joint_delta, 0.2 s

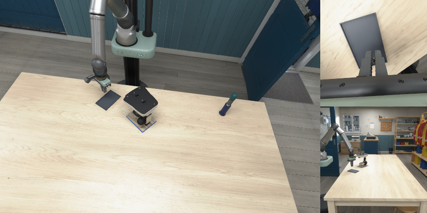R joints 14 35 6 118 -10 27 -139, 483 -74 852, 1 -3 -100, -65 -76 1, 6. Torso joints 537. Base. Camera 1221 251 1788, -57 4 -82, -7 99 9

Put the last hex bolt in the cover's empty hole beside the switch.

R517445520496509562490494 B500500500
